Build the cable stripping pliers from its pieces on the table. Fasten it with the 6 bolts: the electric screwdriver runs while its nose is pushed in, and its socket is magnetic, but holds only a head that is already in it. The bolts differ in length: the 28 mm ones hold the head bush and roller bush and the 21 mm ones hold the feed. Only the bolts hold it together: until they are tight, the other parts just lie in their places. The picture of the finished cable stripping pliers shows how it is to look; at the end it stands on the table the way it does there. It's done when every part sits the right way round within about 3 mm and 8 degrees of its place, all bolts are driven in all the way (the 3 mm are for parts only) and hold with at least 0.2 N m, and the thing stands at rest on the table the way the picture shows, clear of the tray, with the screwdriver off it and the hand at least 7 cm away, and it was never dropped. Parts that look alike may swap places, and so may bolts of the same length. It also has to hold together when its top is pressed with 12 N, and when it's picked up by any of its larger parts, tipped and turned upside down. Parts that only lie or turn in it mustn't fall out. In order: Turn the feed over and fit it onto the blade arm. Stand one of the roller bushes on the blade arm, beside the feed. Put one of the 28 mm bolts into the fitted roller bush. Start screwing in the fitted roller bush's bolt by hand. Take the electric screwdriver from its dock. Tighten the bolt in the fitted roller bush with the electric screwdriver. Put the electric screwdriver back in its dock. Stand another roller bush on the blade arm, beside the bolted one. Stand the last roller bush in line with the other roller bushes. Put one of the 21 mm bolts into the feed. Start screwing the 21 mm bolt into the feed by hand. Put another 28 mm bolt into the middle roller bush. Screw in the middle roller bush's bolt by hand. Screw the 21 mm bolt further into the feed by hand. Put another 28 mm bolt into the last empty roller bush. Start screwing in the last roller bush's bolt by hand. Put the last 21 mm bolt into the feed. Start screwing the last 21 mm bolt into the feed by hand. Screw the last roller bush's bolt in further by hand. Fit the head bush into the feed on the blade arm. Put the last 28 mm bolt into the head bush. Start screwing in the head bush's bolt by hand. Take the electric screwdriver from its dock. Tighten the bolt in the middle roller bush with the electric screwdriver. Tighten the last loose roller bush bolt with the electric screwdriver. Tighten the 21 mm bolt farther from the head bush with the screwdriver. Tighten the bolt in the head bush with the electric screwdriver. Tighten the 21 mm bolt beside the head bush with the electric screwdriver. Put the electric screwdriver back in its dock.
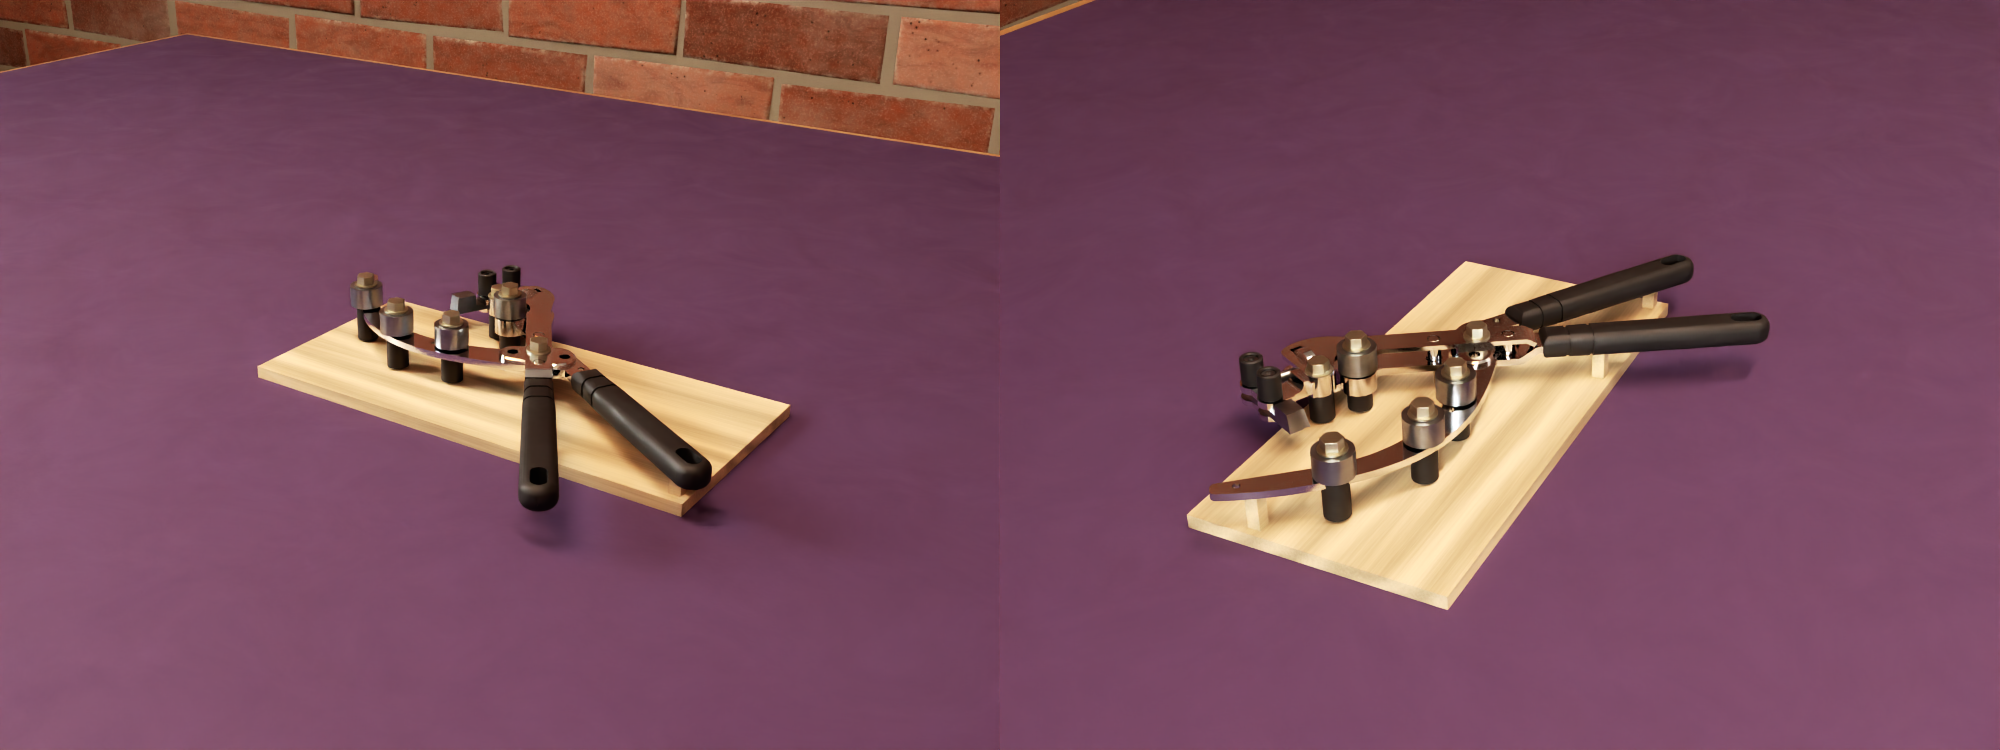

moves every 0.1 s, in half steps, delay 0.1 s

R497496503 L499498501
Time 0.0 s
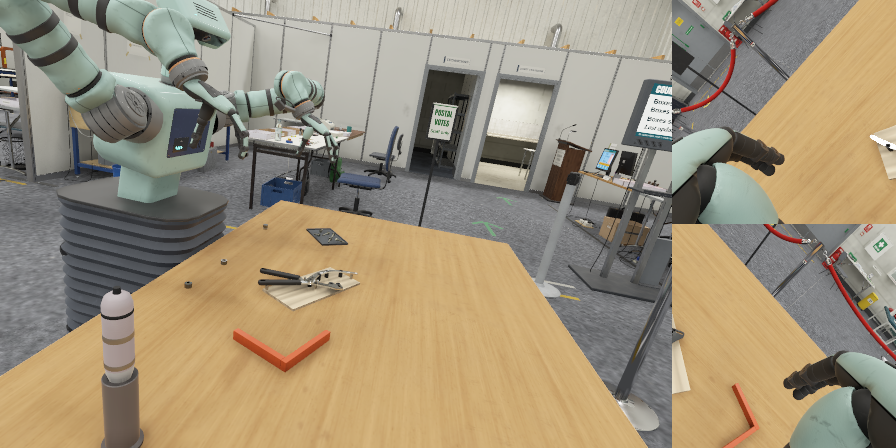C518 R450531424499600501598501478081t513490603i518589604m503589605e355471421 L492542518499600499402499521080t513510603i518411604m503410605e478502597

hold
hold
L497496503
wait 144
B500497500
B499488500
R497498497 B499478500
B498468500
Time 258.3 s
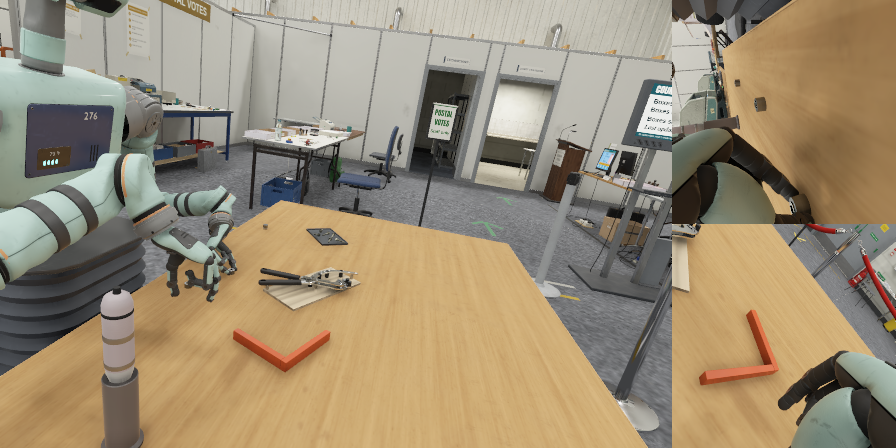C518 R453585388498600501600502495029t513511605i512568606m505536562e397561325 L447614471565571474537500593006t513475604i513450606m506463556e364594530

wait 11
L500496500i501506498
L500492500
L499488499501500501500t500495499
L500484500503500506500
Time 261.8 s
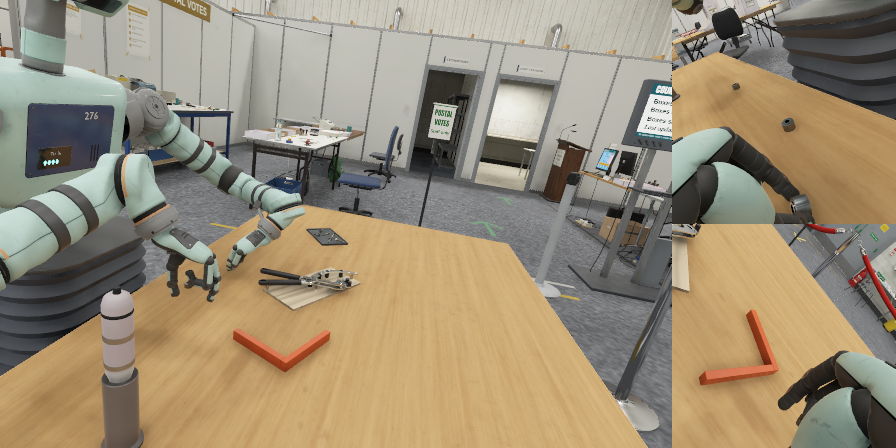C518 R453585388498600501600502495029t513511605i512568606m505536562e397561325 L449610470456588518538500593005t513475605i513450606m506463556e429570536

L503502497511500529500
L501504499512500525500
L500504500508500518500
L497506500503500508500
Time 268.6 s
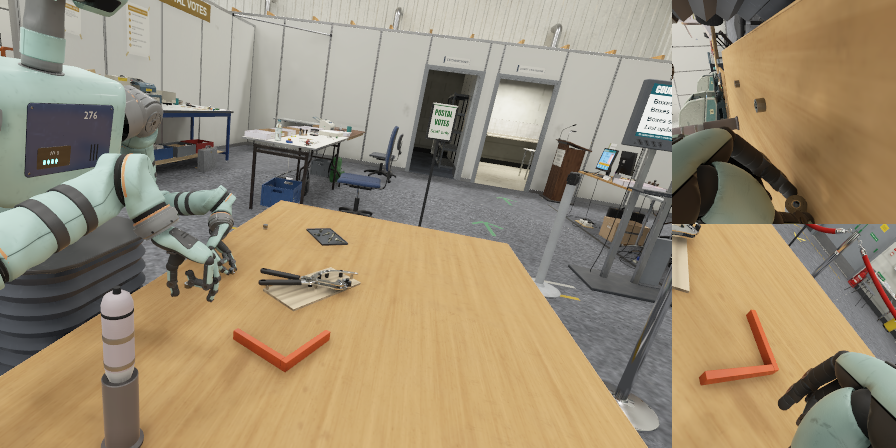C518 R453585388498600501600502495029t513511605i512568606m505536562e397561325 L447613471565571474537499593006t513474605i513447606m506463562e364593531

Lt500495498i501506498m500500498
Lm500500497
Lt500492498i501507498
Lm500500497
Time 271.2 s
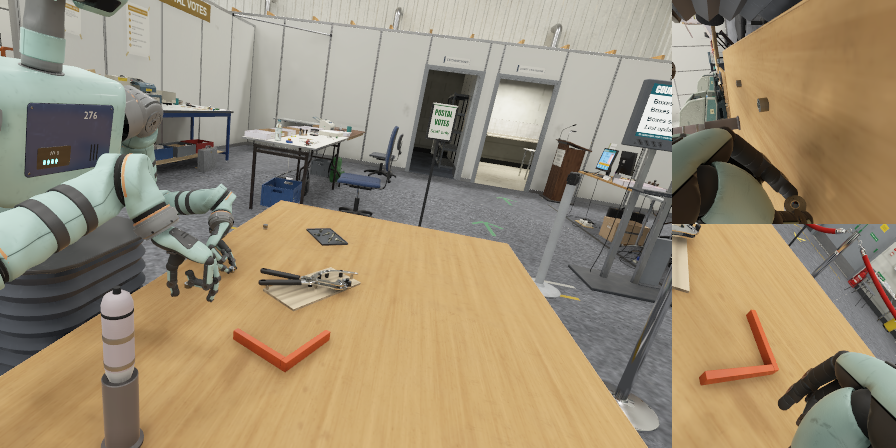C518 R453585388498600501600502495029t513511605i512568606m505536562e397561325 L447612471564573475537500593004t513473605i513448605m506463555e366592533

L503490497511500526500e565494525
L504492498511500532500
L506492500513500533500
L504494498514502535500
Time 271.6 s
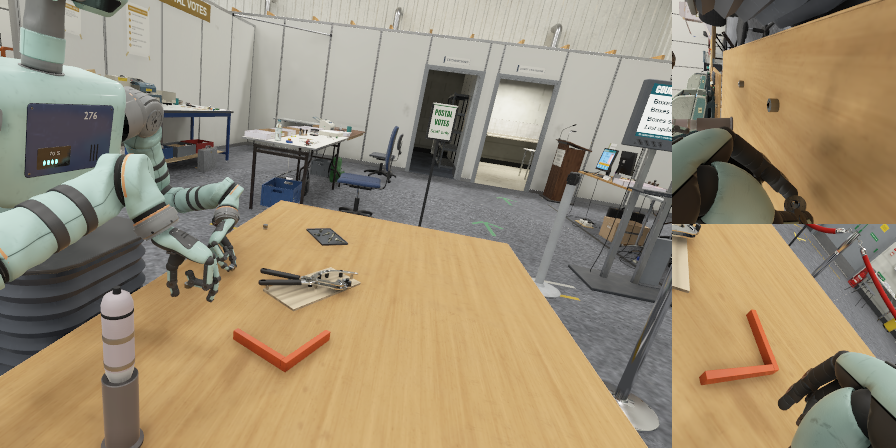C518 R453585388498600501600502495029t513511605i512568606m505536562e397561325 L448611471548586481537500593004t513473605i513448605m506463555e381589540

L503494497514502535500
L503494500514500535500e577474511
L504494498514500532500
L504492496513500533500
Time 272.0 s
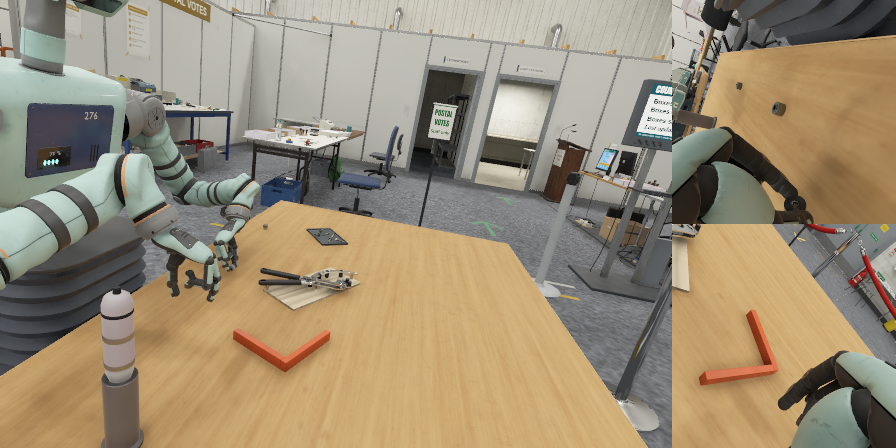C518 R453585388498600501600502495029t513511605i512568606m505536562e397561325 L448611471526596490538500593004t513473605i513448605m506463555e395585543

L503494497513500533500
L504496498513500533500
L504496498514500535500
L506498497514500535500
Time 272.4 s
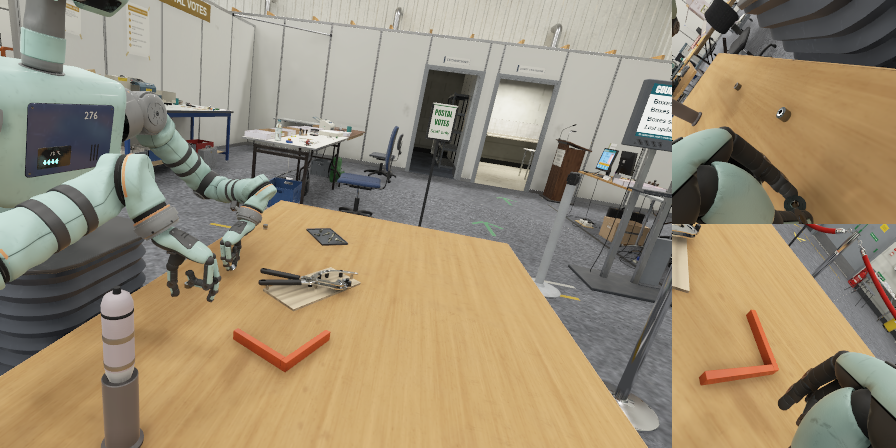C518 R453585388498600501600502495029t513511605i512568606m505536562e397561325 L448610471497600501538500593004t513472605i513448605m506463555e413576543

L506498497513500533500
L503496497513500533500
L503498497514500532500e546484474
L504498498514500532500
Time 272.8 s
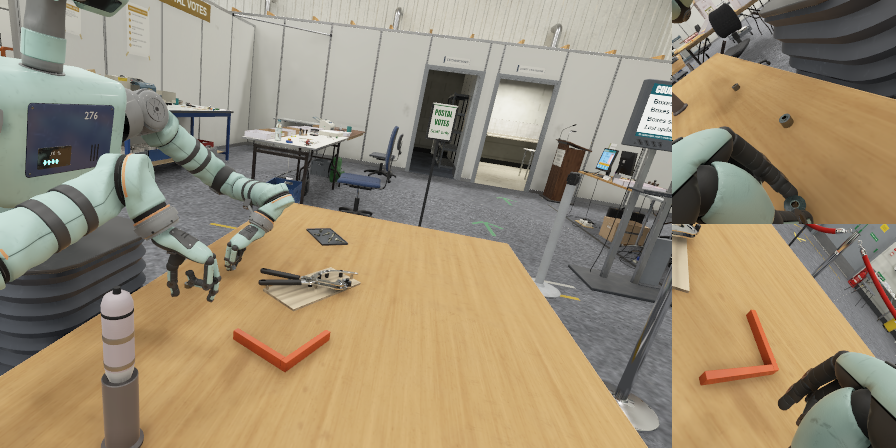C518 R453585388498600501600502495029t513511605i512568606m505536562e397561325 L449610471471595512538500592004t513472605i513448605m506463555e424571539

L504498498513500533500
L506500497514500535500
L504502496515500533500
L503502497514500529500
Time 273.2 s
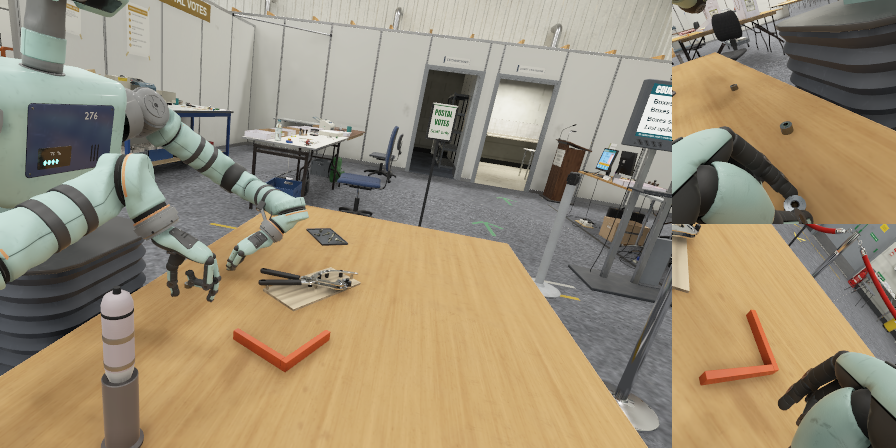C518 R453585388498600501600502495029t513511605i512568606m505536562e397561325 L449610470447582521538500592004t513472605i513448605m506463555e433567532

L501502499509500525500
L500506500506500517500
L499508499
L499506499
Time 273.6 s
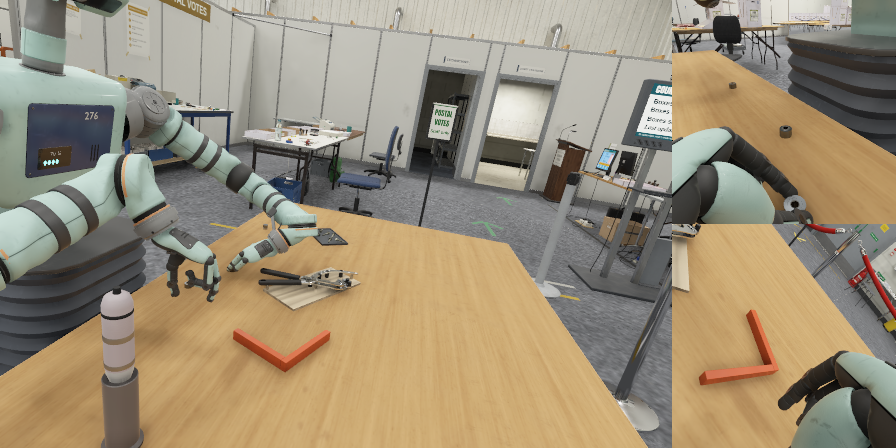C518 R453585388498600501600502495029t513511605i512568606m505536562e397561325 L449611470434570527538501593004t513472605i513448605m506463555e437567528

L500502500
L500500500500500500500t500497499i500503499
Lt500501500i500499500
hold
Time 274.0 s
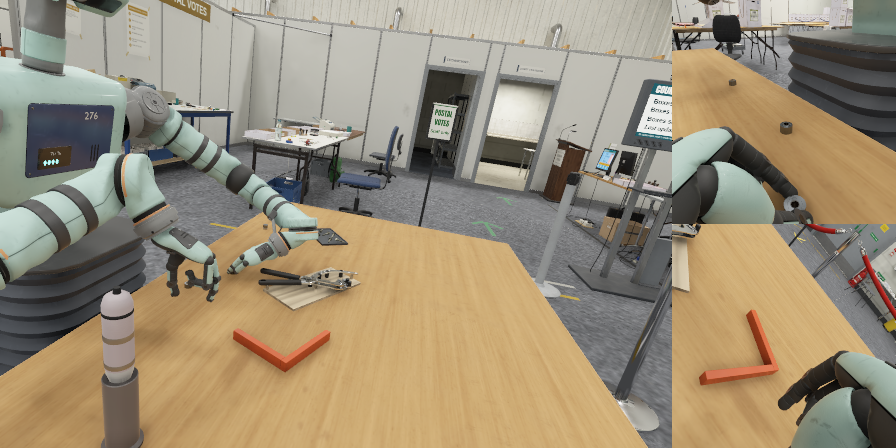C518 R453585388498600501600502495029t513511605i512568606m505536562e397561325 L450613470434570527538501592005t513473605i513448605m506463555e437567527

Lt500502500i500498500
Lt500502500i500498500
Lt500503500i500497500
Lt500504500i500496500m500500502
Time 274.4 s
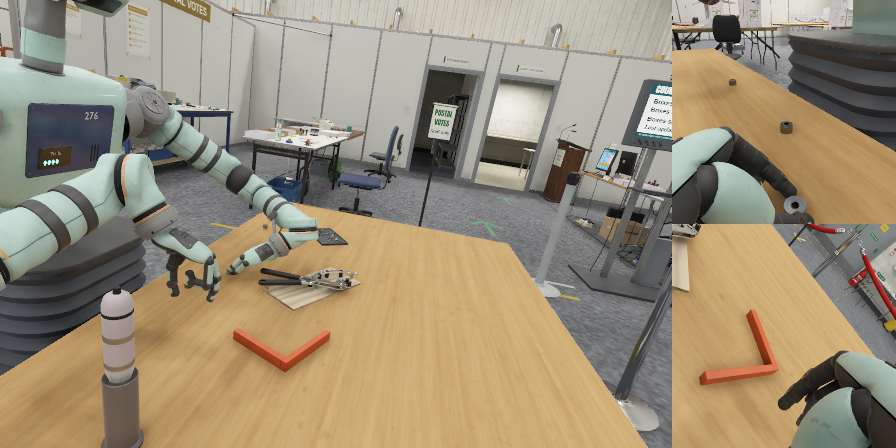C518 R453585388498600501600502495029t513511605i512568606m505536562e397561325 L450613470434570527538501592008t513475605i513445605m506463555e437567527

Li500497500m500499503
Lm499500505
Lm499500505
L497496500m500501503
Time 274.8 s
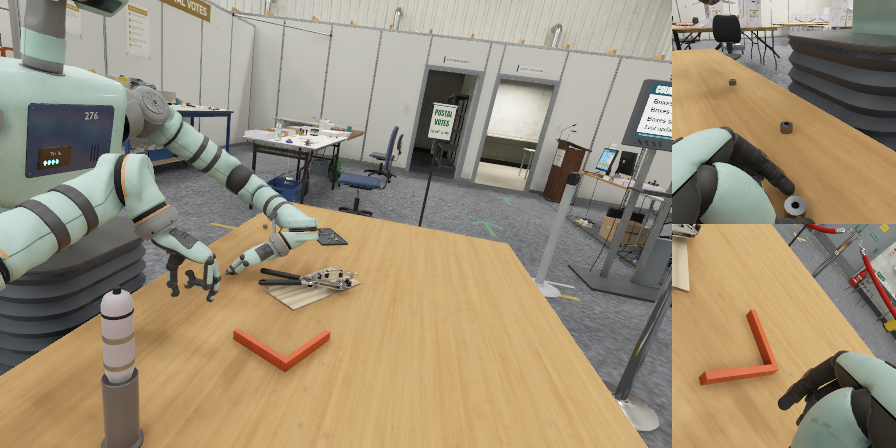C518 R453585388498600501600502495029t513511605i512568606m505536562e397561325 L450613470434570527538501592013t513478605i513442606m505463559e437567527

L497492500m500500502
L497486500m500500501
L497478500
L499474499498500493500
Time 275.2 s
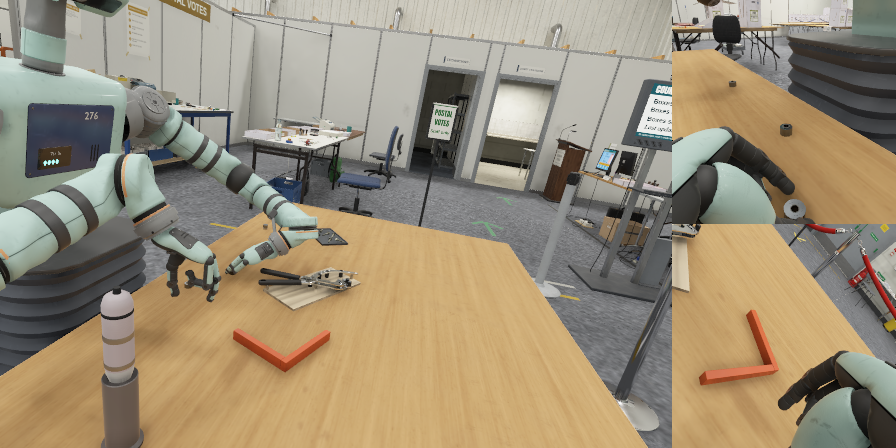C518 R453585388498600501600502495029t513511605i512568606m505536562e397561325 L450611470434570527538501592013t513479605i513442606m505463562e437566528

L499476499494500483500
L500478500489500476500
L501480499488500472500e480508522
L501482499488500469500
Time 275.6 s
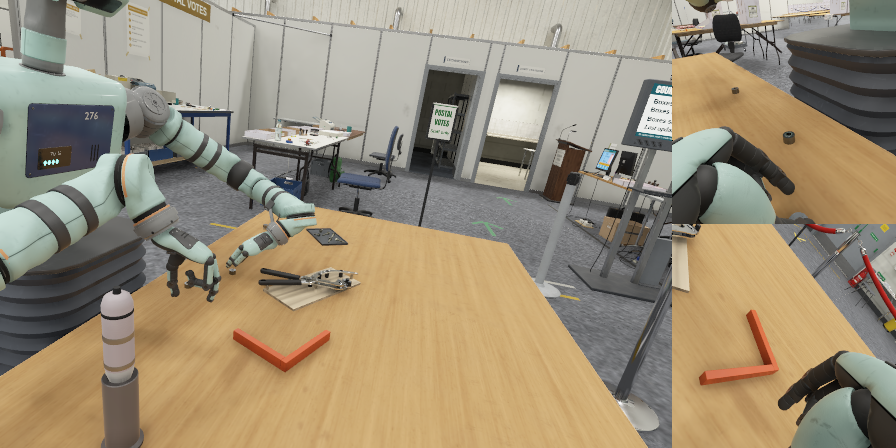C518 R453585388498600501600502495029t513511605i512568606m505536562e397561325 L450606470445580522538500592013t513479605i513442606m505463562e434565533

L501482501488500469500
L501482501488500469500
L501482499486500468500
L501482499486500468500
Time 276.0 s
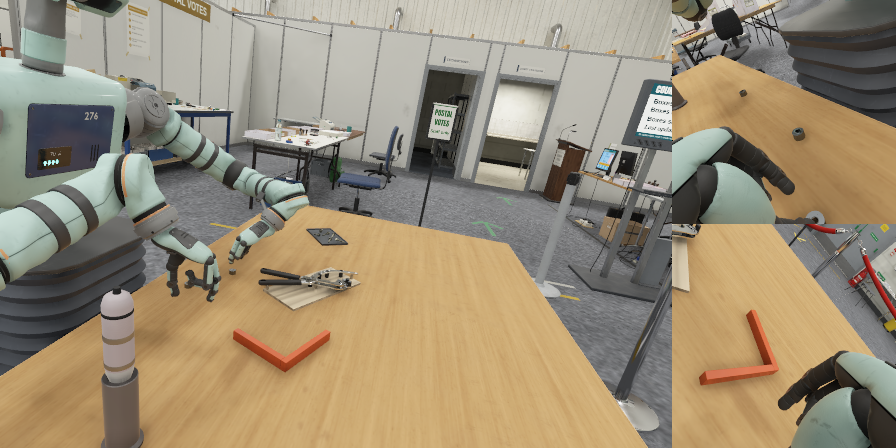C518 R453585388498600501600502495029t513511605i512568606m505536562e397561325 L452603469466593514538500592013t513479605i513442606m505463562e428567539

L501484499488500469500
L501486499488500469500e469522510
L501486499488500469500
L500488500491500478500
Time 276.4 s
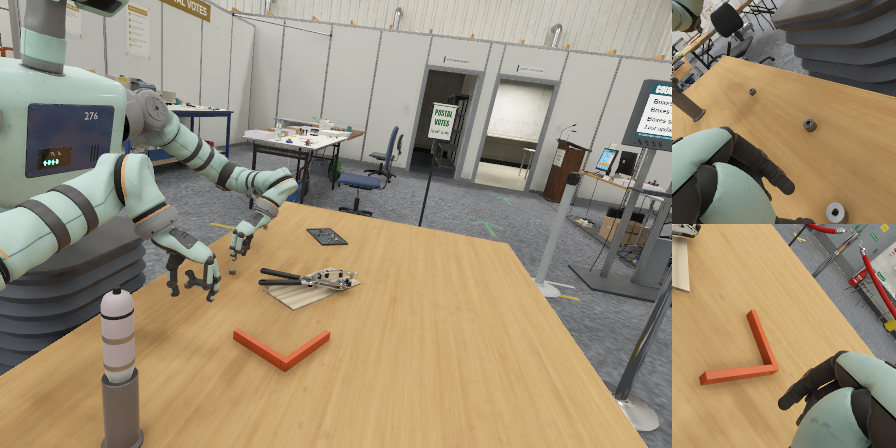C518 R453585388498600501600502495029t513511605i512568606m505536562e397561325 L453601469490599504538500593013t513479605i513442606m505463562e421571542

L500494500495500487500
hold
L499496499499500499500
hold
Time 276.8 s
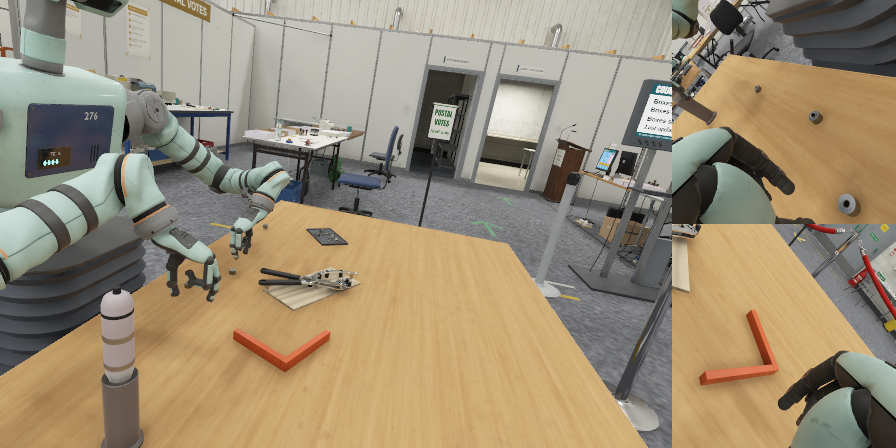C518 R453585388498600501600502495029t513511605i512568606m505536562e397561325 L454600469499600501538500593013t513479605i513442606m505463562e419572543

L497498500
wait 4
Lt500504501i500496501m500500504
Lt500513502i500486502m499497518
Lt500524500i503479500m498479536
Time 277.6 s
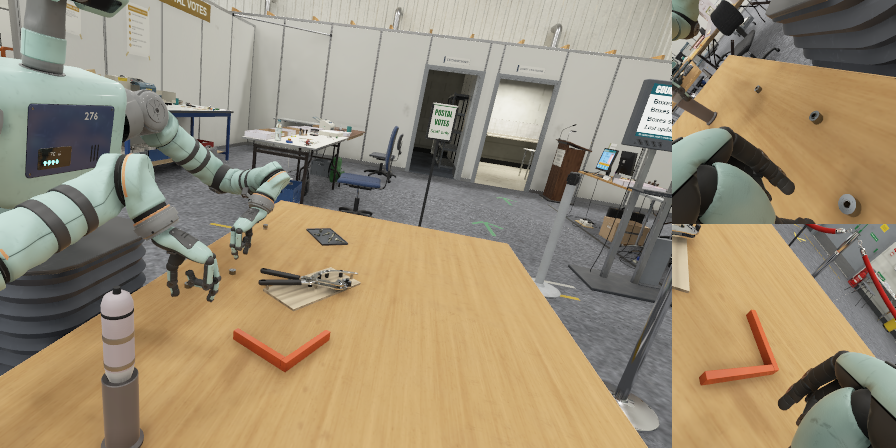C518 R453585388498600501600502495029t513511605i512568606m505536562e397561325 L454600469499600500538500593016t513480605i513439606m505464564e419572543

Lt500527498i506476498m499458538
Lt500521497i505482497m500451525
Li505489498m502467508
Lm502482500
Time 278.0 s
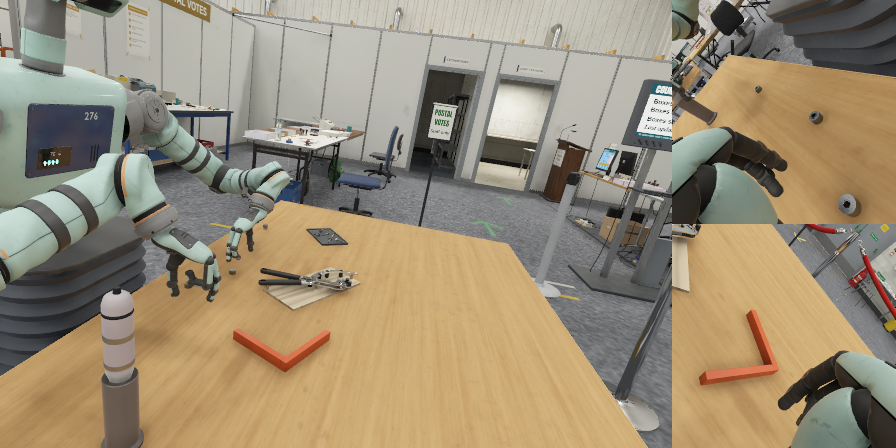C518 R453585388498600501600502495029t513511605i512568606m505536562e397561325 L454600469499600500538500593078t512508604i518413605m504421606e419572543

hold
hold
hold
hold
hold
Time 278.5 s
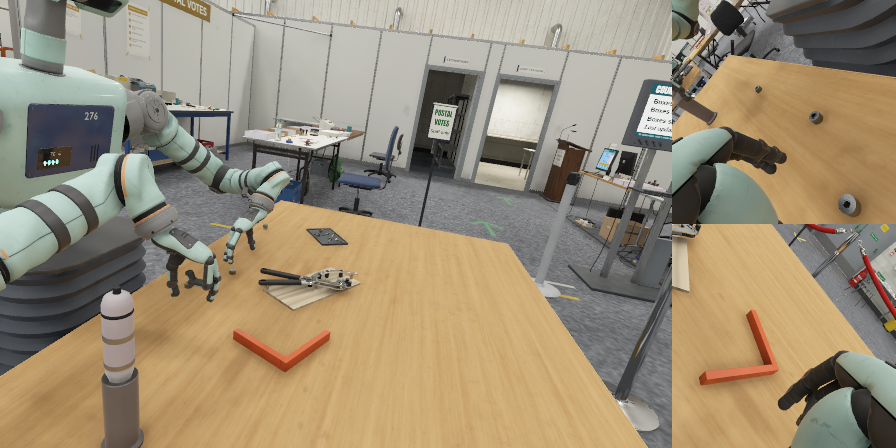C518 R453585388498600501600502495029t513511605i512568606m505536562e397561325 L454600469499600500538500593080t512511603i520412605m506410605e419572543

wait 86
Lt500498501i500502501m500502500
Lt500492501i500508501m500508500
Lt500488501i500512501m500512500
Lt500488501i500511500m500512500
Li500510499m500512500
Lt500494499i500510499m500512500
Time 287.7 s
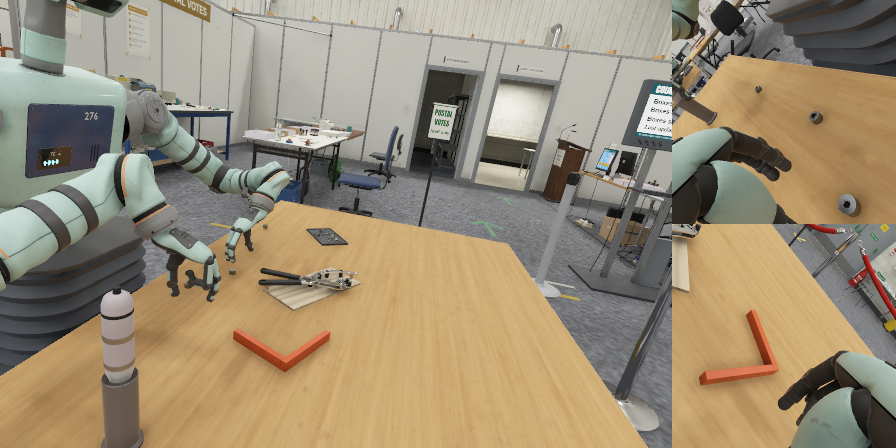C518 R453585388498600501600502495029t513511605i512568606m505536562e397561325 L454600469499600500538500593066t512501605i520423606m506421605e419572543

Lt500497498i500511500m500512500
Lt500493499i500512500m500512500
Lt500489500i500505500m500505500
Lt500488500i500505500m500505500
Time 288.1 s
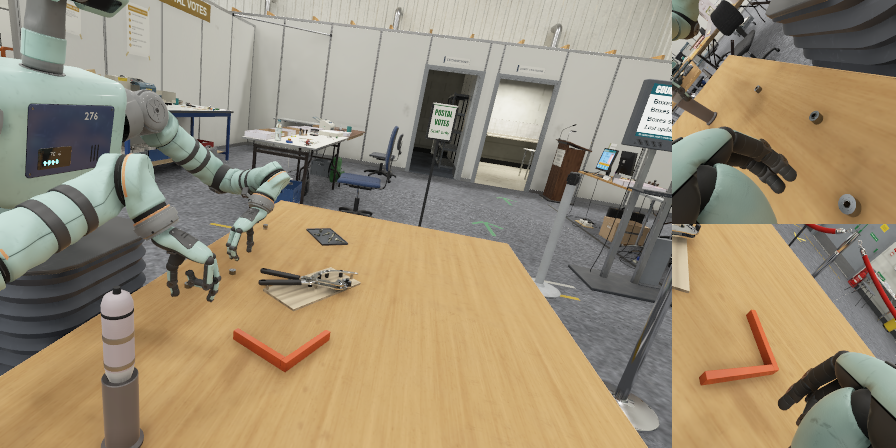C518 R453585388498600501600502495029t513511605i512568606m505536562e397561325 L454600469499600500538500593042t512492604i520438605m505437605e419572543

Lt500498500i500501500m500502500
Lt501490498i499508499m500508498
Lt502477494i498514497m499514496
Lt503466488i498518495m499518493
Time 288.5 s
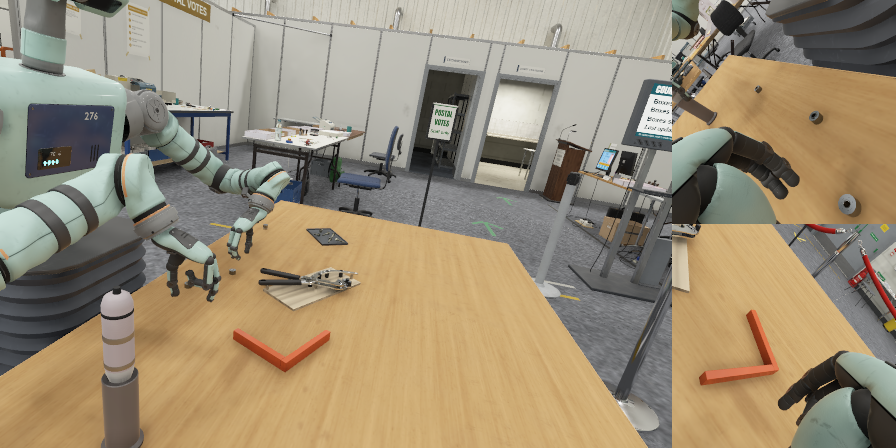C518 R453585388498600501600502495029t513511605i512568606m505536562e397561325 L454600469499600500538500593026t513482604i520443605m505443604e419572543

L497498500t503474490i499512496m499511495
L494498500t499514505i501489503m501489504
L493498502
L492498503
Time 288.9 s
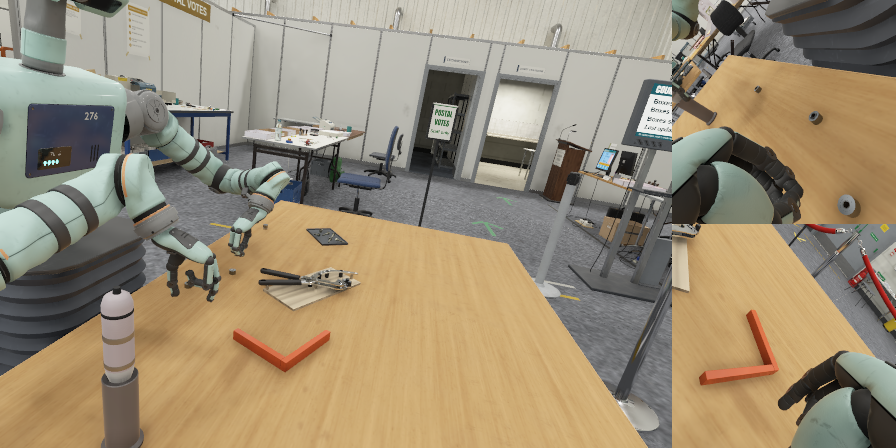C518 R453585388498600501600502495029t513511605i512568606m505536562e397561325 L453600469499600500538500593004t514466601i519448604m505449603e419572543

L492498503m500496501
L492498503
L490500502
L490500502
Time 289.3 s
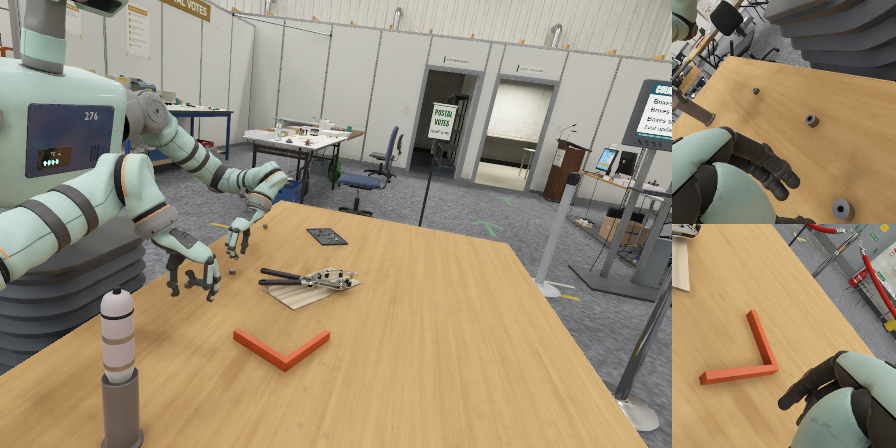C518 R453585388498600501600502495029t513511605i512568606m505536562e397561325 L452600469499600500538500593025t513479605i520441606m505442605e417572544

L490500502
L492500503
L493498502
L492498500501500499500
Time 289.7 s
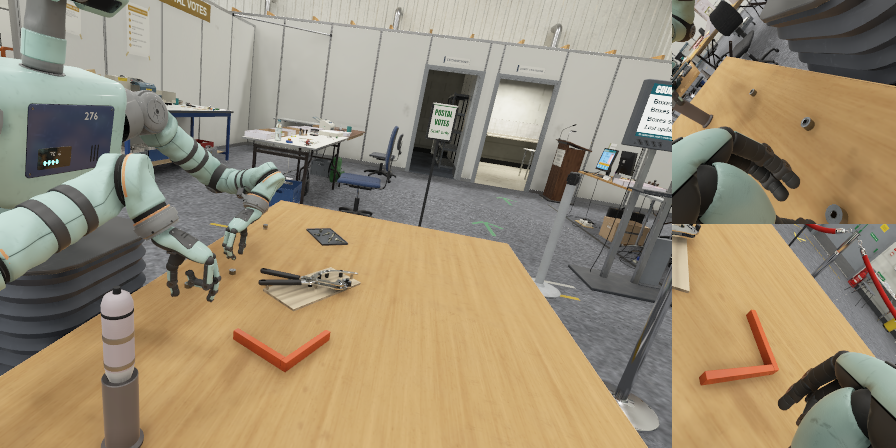C518 R453585388498600501600502495029t513511605i512568606m505536562e397561325 L450601470499600500538500593025t513480605i520441606m505442605e416573545

L490502502
L494512503
L497524503
L496532502e484524488
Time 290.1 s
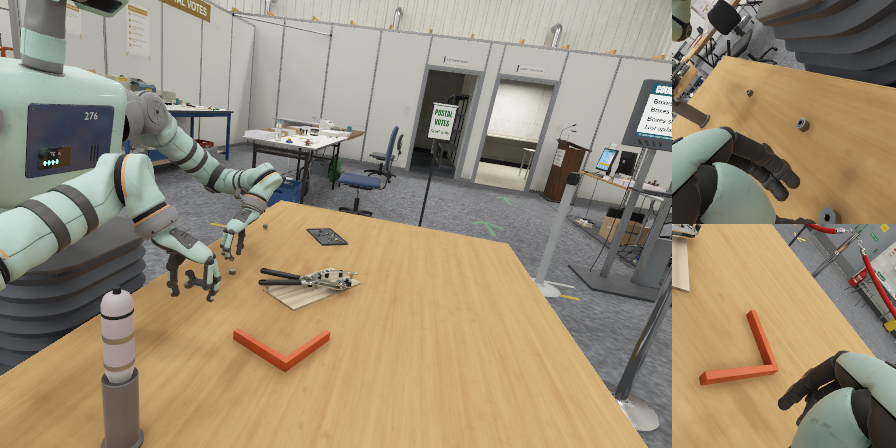C518 R453585388498600501600502495029t513511605i512568606m505536562e397561325 L449603470500600501538499593025t513480605i520441606m505442605e414574545

L494536500
L496530499
L497522500
L497514500
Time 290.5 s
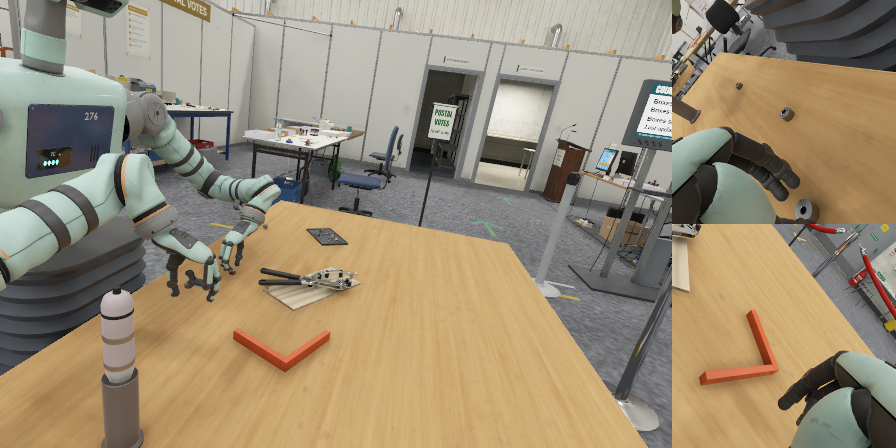C518 R453585388498600501600502495029t513511605i512568606m505536562e397561325 L449611470499600501538500593025t513480605i520441606m505442605e410578543

L499504499
hold
L499498501
hold
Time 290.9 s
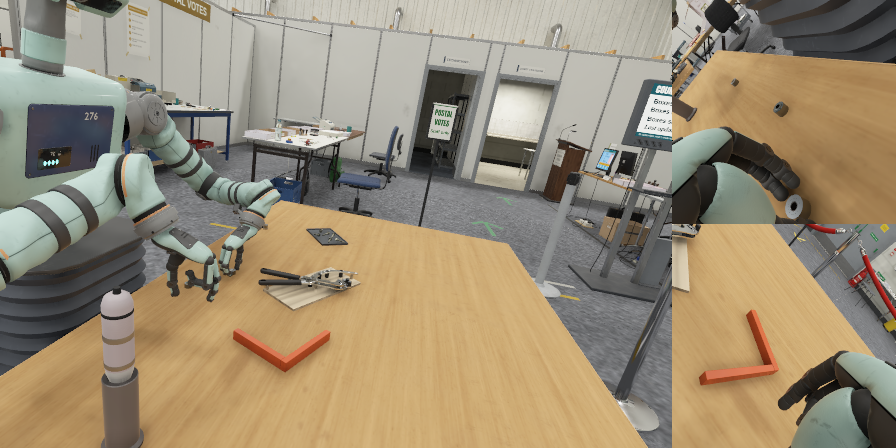C518 R453585388498600501600502495029t513511605i512568606m505536562e397561325 L449613471500600501538500593025t513480605i520441606m505442605e410579542

hold
hold
L499498499
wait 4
Lt500494500i500505500m500504500
Lt500493500i500506500m500505500
Lt500493500i500506500m500505500
